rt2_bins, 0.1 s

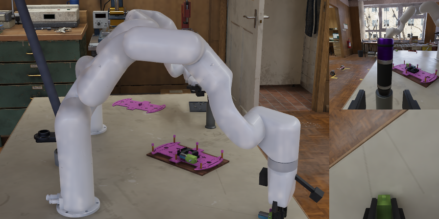R 612 -481 43, 6 15 -99, -54 -83 -16, 18. L 554 404 145, 11 -99 0, -99 -11 -1, 52. Camera 208 -1636 709, 8 95 -30, 100 -8 0

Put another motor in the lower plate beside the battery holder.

0 127 131 138 128 126 132 232 128 128 128 128 128 128 107
